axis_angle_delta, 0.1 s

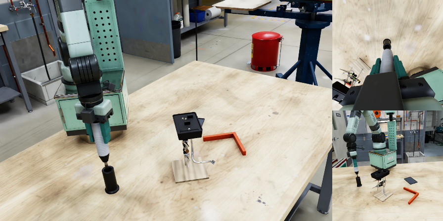R 373 76 211, 0 0 -100, -34 -94 1, 35. Camera 1174 269 727, -87 2 -49, 7 99 -9

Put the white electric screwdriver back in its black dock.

position: 0.0 0.0 -2.2; rotation: 0.96 0.29 0.04 0.1; gripper: 0.0
